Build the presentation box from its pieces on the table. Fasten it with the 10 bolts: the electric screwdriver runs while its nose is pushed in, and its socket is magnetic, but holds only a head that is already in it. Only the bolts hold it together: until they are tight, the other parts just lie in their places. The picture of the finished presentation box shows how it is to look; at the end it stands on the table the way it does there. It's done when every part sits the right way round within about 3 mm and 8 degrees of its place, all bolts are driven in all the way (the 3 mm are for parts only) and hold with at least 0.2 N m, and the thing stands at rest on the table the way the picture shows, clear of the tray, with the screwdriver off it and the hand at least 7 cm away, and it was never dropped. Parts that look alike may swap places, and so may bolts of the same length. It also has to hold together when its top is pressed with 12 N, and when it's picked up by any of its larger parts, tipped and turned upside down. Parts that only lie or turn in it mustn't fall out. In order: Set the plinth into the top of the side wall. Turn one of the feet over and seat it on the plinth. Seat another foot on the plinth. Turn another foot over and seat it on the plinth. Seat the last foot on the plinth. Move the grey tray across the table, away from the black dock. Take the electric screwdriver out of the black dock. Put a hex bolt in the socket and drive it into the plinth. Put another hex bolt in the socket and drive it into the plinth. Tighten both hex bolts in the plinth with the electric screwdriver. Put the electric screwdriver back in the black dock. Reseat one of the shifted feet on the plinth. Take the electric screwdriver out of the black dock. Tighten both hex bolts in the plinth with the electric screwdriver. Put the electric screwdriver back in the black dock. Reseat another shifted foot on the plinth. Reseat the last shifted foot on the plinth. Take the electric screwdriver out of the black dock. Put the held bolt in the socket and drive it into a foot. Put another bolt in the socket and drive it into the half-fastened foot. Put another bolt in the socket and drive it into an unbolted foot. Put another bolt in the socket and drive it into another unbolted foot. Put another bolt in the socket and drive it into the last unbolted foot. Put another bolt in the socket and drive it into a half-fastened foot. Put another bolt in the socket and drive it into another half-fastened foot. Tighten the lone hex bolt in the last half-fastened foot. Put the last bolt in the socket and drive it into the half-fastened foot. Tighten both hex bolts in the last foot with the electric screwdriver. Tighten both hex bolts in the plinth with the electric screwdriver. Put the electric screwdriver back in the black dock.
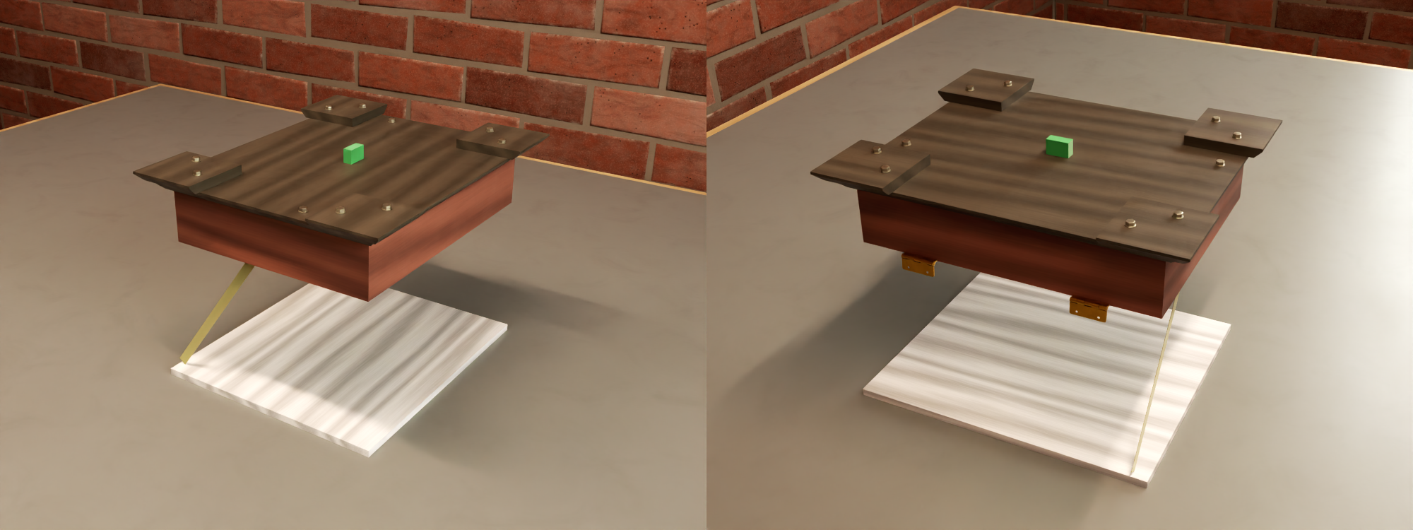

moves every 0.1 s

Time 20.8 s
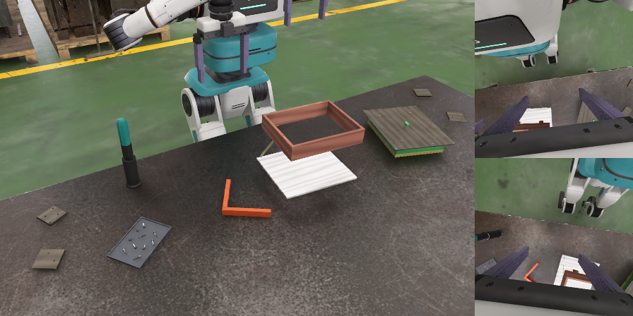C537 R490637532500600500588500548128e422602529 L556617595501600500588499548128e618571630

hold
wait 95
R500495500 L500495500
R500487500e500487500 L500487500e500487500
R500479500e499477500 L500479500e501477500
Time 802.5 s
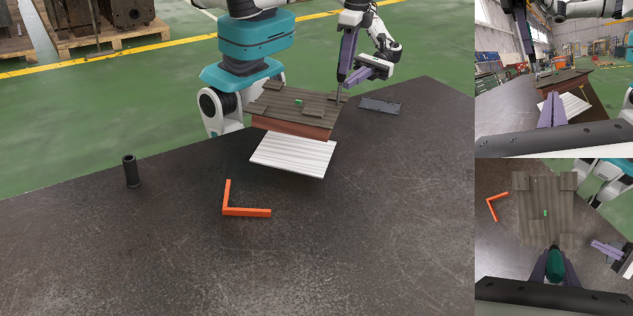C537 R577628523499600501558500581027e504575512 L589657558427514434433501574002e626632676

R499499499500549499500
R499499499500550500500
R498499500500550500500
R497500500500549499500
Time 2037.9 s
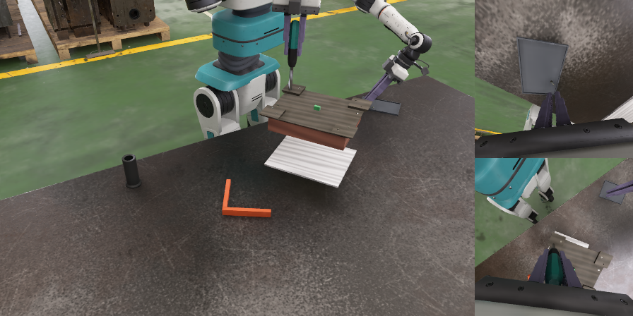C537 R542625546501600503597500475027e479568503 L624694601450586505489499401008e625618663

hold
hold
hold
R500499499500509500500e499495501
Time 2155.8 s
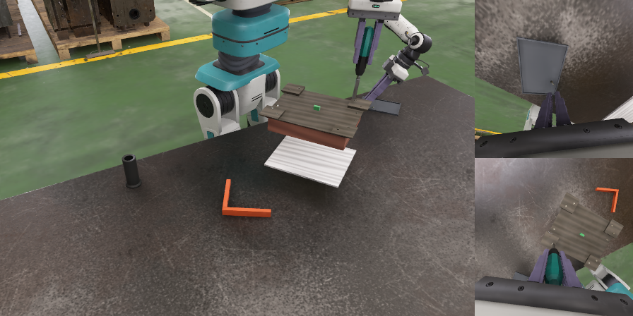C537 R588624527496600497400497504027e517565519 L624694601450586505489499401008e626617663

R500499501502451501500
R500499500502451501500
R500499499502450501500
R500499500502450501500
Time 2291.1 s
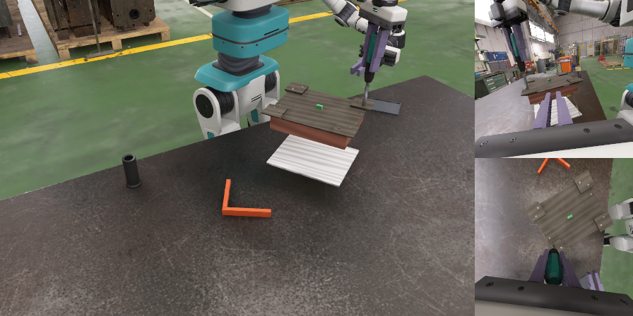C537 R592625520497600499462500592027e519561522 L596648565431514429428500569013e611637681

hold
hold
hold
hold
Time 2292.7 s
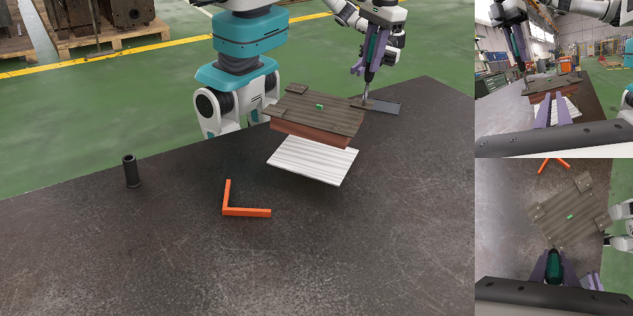C537 R592625520497600498462500592027e520561522 L596648565431514429428500569013e611637681

hold
R500502500
R501503500500499501500
R501503500500484501500
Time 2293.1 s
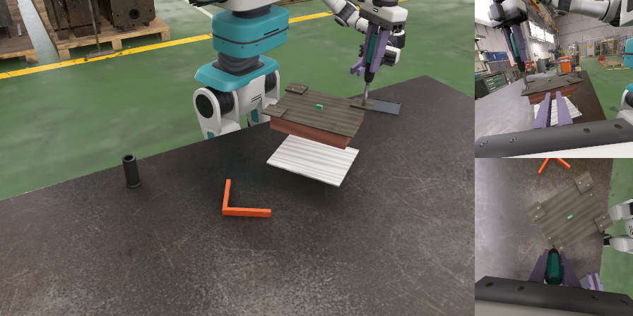C537 R592625520496600498458500591027e520561523 L596648565431514429428500569013e611637681

R501503499500466500500
R501503499500457500500
R502502499500455500500e499501499
R502502499500455500500
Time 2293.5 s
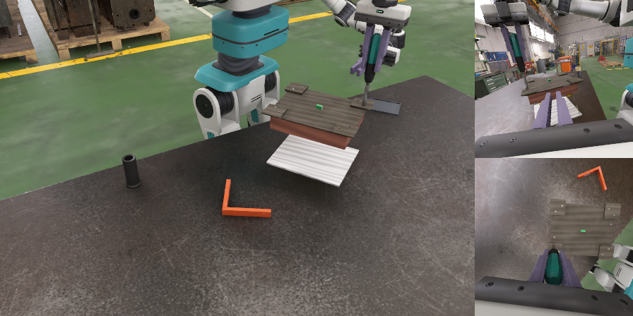C537 R593625519498600496412500548027e519562522 L596648565431514429428500569013e611638682

R502502499500455500500
R503502499500454500500
R503502499500454500500
R503502499500455500500
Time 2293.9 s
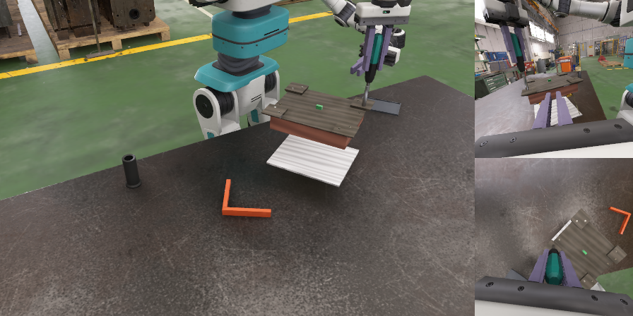C537 R594625519501600496402500482027e519563521 L596648565431514429428500569013e611638682

R503502500500455500500
R503502501500454500500
R502502501500454500500
R502502502499455500500
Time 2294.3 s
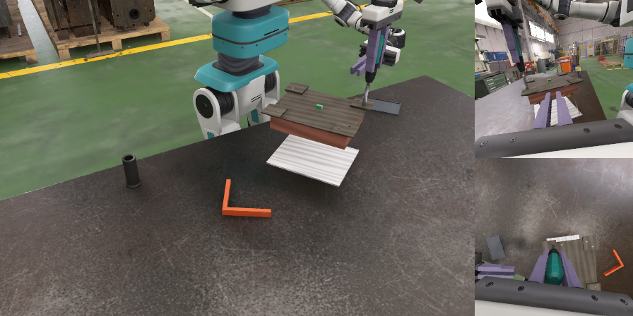C537 R594625519503600498436500423027e518565520 L596648565431514429428500569013e611638682

R502502502500455500500
R501502501500454500500
R501502501500454500500
R501502501500455500500
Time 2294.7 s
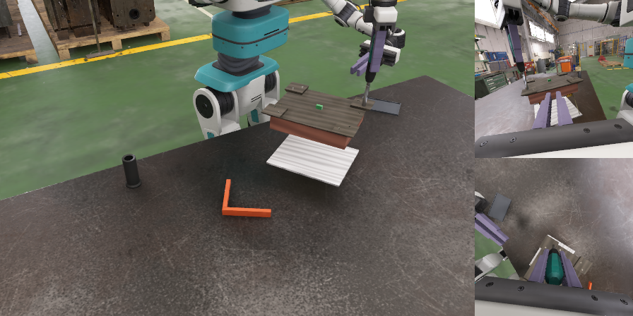C537 R595625520504600500499500400027e518567519 L596648565431514429428500569013e611638682

R501502502500455500500
R500502502500455500500
R500502502500455500500
R500502502500454500500
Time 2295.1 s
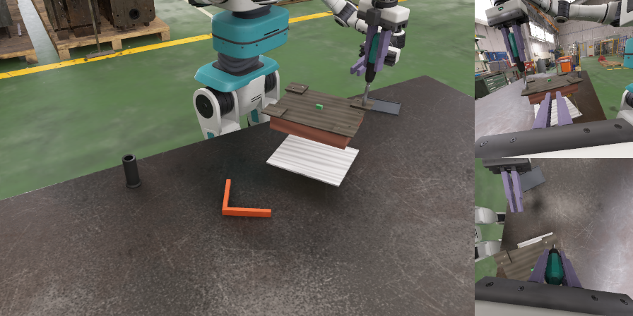C537 R595625521503600503562501422027e518569519 L596648565431514429428500569013e611638682

R500503502499454500500
R499503501500455500500
R499503500500455499500e501501500
R499503500500454499500
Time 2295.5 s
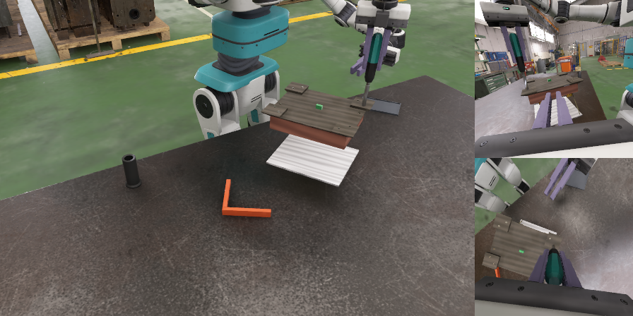C537 R594625521501600504598500479027e519570519 L596648565431514429428500569013e611638682

R499502500500454500500
R499502499500455500500
R499502499500455500500
R499502499500455499500
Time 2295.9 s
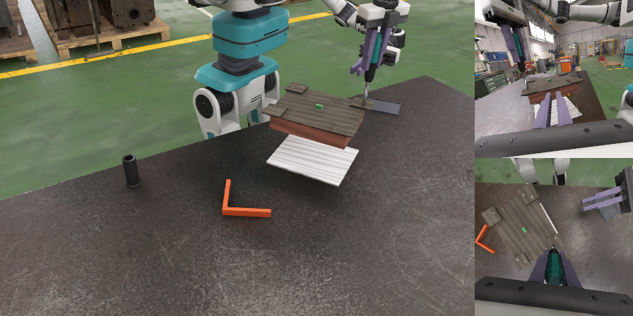C537 R593625521498600504589500546027e521570520 L596648565431514429428500569013e611638682

R499503499500455499500
R500502499500454500500
R500502499499455500500
R500501499499470500500
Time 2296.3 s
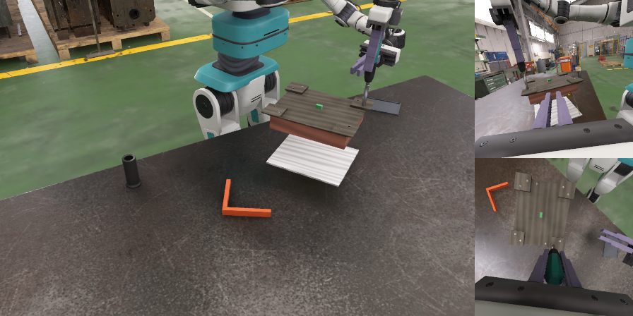C537 R593625521496600501543501590027e521571521 L596648565431514429428500569013e611638682

R500499500500488499500
R500499500
R501499500
hold
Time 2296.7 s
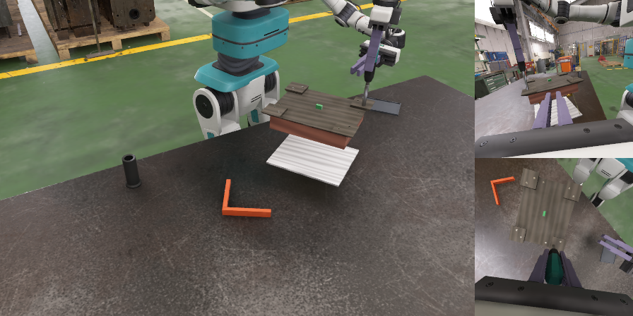C537 R593625521496600502538500592027e521571520 L596648565431514429428500569013e611638682

R501499501500500500500
hold
hold
hold
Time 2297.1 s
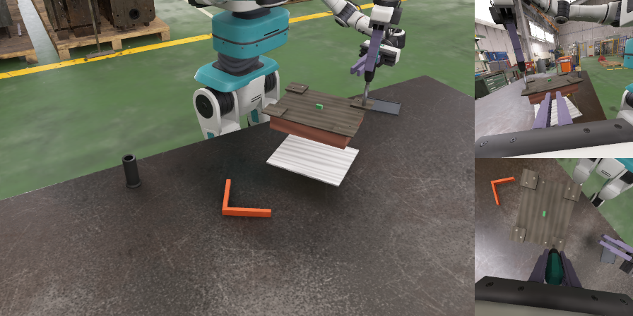C537 R593625521496600501538500592027e521571521 L596648565431514429428500569013e611638682

hold
hold
hold
hold
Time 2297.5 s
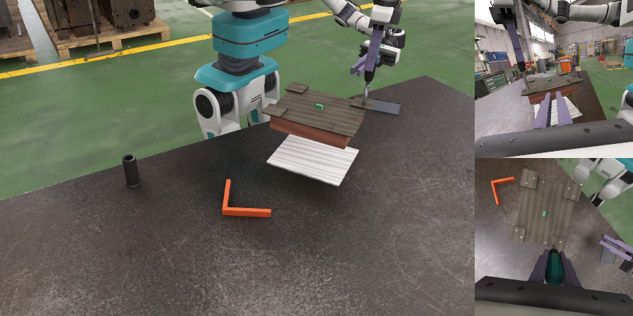C537 R593625521496600502538500592027e521571521 L596648565431514429428500569013e611638682

hold
hold
R500499500
hold
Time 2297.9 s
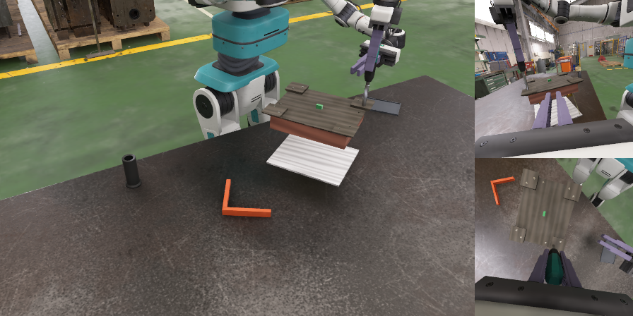C537 R593625521496600502538500592027e521571520 L596648565431514429428500569013e611638682

hold
hold
hold
hold
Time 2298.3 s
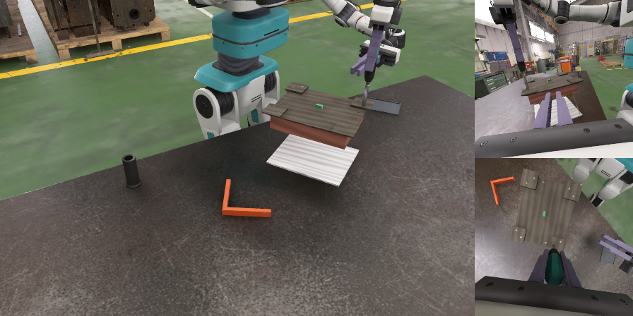C537 R593625521496600502538500592027e521571521 L596648565431514429428500569013e611638682

hold
hold
hold
hold
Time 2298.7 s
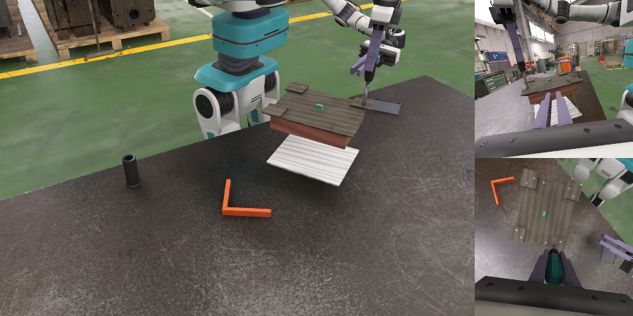C537 R593625521496600502538500592027e521571520 L596648565431514429428500569013e611638682

hold
hold
hold
hold
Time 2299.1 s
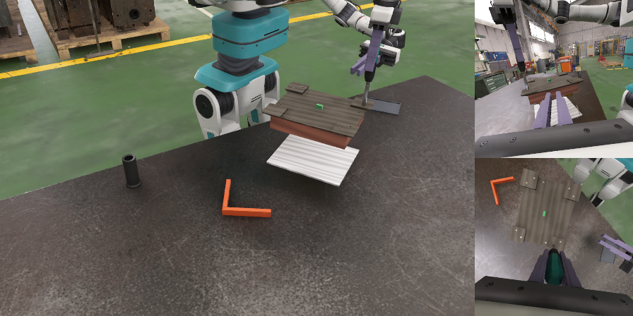C537 R593625521496600502538500592027e521571520 L596648565431514429428500569013e611638682

hold
hold
hold
hold
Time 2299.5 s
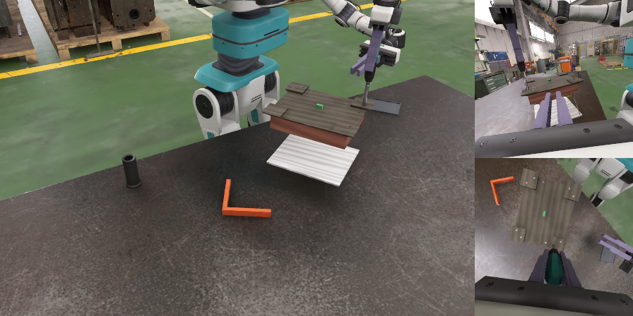C537 R593625521496600502538500592027e521571520 L596648565431514429428500569013e611638682

hold
hold
hold
hold
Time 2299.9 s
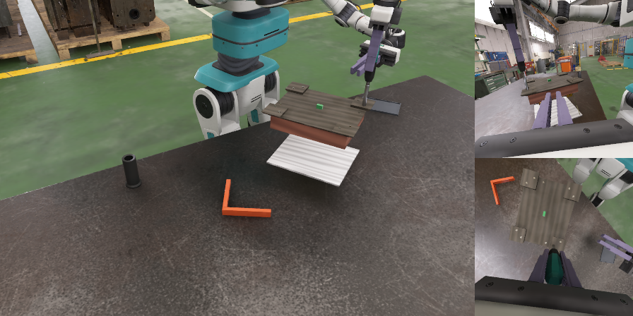C537 R593625521496600502538500592027e521571520 L596648565431514429428500569013e611638682

hold
hold
hold
hold
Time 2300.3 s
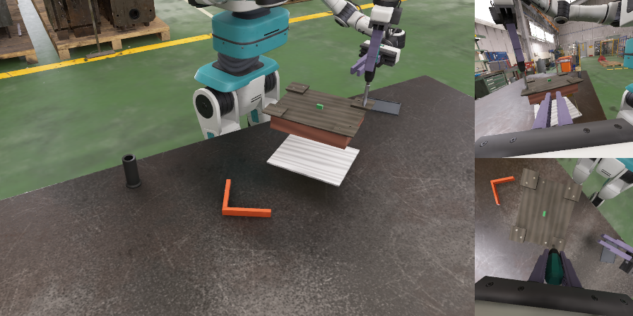C537 R593625521496600501538500592027e521571520 L596648565431514429428500569013e611638682

hold
hold
hold
hold
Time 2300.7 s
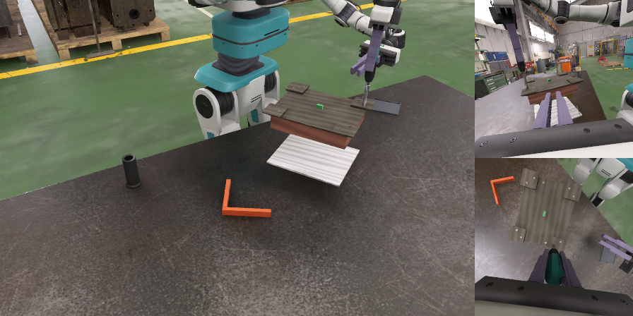C537 R593625521496600501538500592027e521571520 L596648565431514429428500569013e611638682

hold
hold
hold
hold
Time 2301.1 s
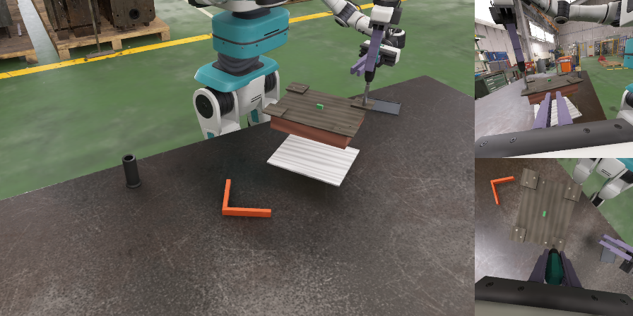C537 R593625521496600501538500592027e521571520 L596648565431514429428500569013e611638682

hold
hold
hold
hold
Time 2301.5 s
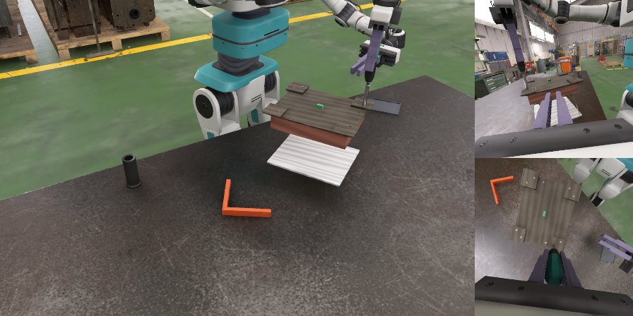C537 R593625521497600501538500592027e521571520 L596648565431514429428500569013e611638682

R499499500500500501500
hold
hold
hold
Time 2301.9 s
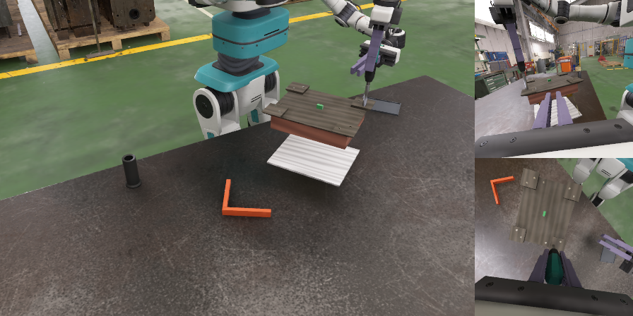C537 R593625521496600501538500592027e521571520 L596648565431514429428500569013e611638682

hold
hold
hold
hold
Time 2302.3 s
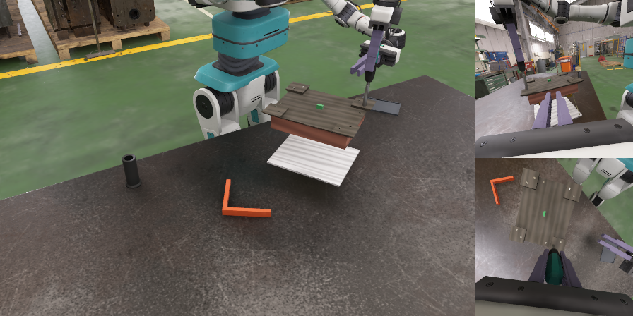C537 R593625521497600502538500592027e521571520 L596648565431514429428500569013e611638682

hold
hold
hold
hold
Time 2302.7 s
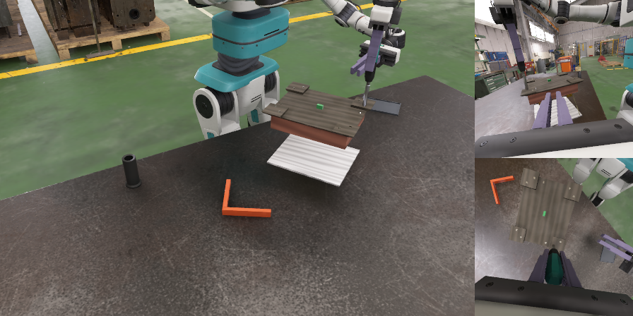C537 R593625521497600502538500592027e521571520 L596648565431514429428500569013e611638682

hold
hold
hold
hold
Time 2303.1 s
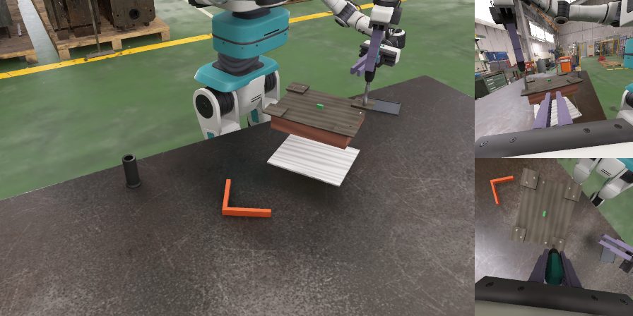C537 R593625521497600502538500592027e521571520 L596648565431514429428500569013e611638682

hold
hold
hold
hold
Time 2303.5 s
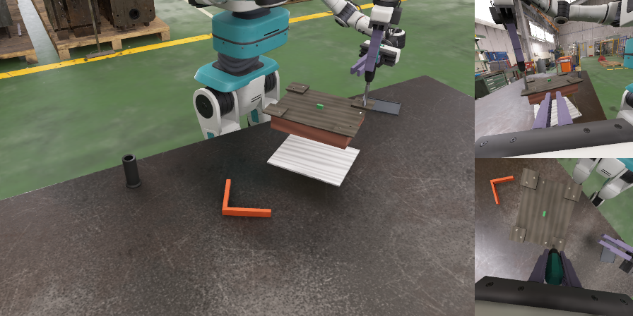C537 R593625521497600501538500592027e521571520 L596648565431514429428500569013e611638682

hold
hold
hold
hold
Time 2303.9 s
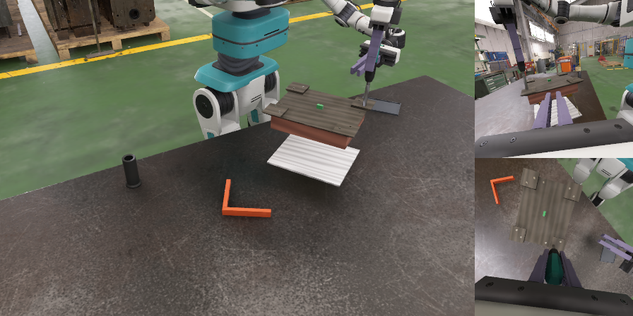C537 R593625521497600501538500592027e521571520 L596648565431514429428500569013e611638682

hold
hold
hold
hold
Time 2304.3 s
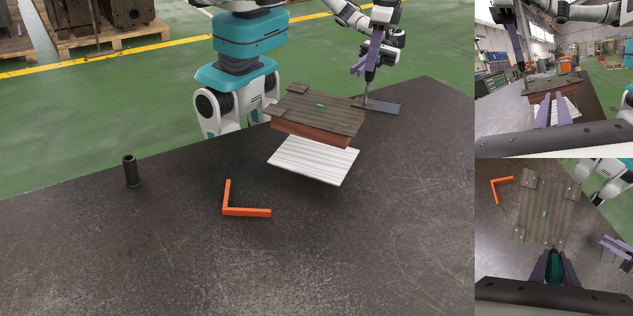C537 R593625521497600501538500592027e521571520 L596648565431514429428500569013e611638682

hold
hold
hold
hold
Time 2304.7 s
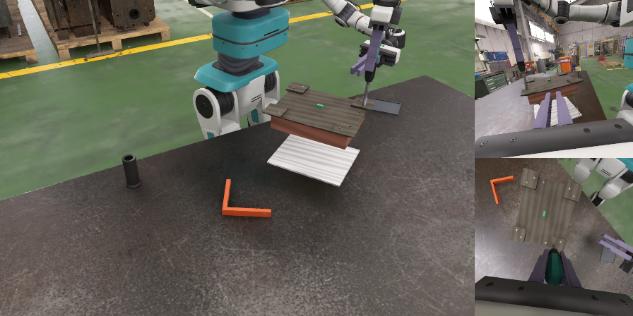C537 R593625521497600501538500592027e521571520 L596648565431514429428500569013e611638682

hold
hold
hold
hold
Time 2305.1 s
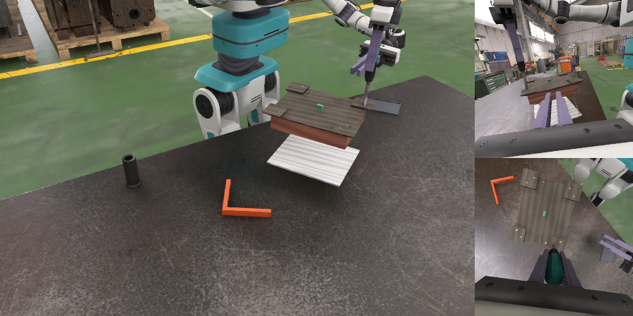C537 R593625521497600501538500592027e521571520 L596648565431514429428500569013e611638682

hold
hold
hold
hold
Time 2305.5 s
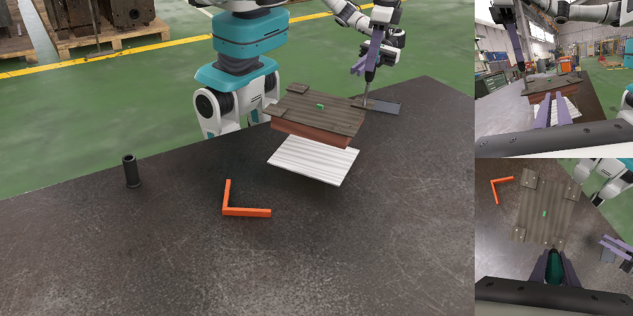C537 R593625521496600501538500592027e521571520 L596648565431514429428500569013e611638682

hold
hold
hold
hold
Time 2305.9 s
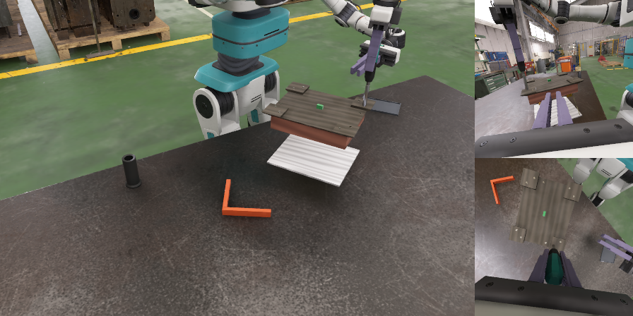C537 R593625521497600501538500592027e521571520 L596648565431514429428500569013e611638682

hold
hold
hold
hold
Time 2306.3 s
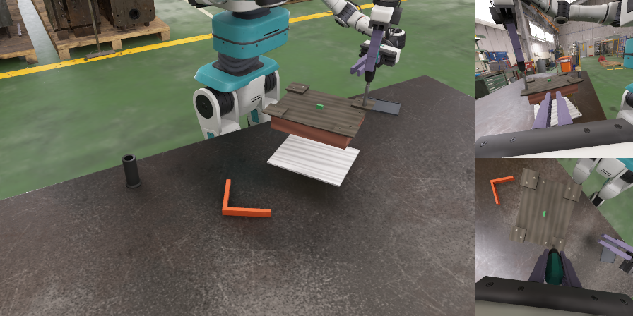C537 R593625521497600501538500592027e521571520 L596648565431514429428500569013e611638682

hold
hold
hold
hold
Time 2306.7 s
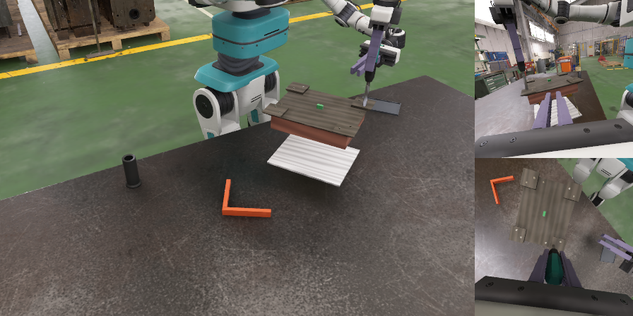C537 R593625521497600501538500592027e521571520 L596648565431514429428500569013e611638682

hold
hold
hold
hold
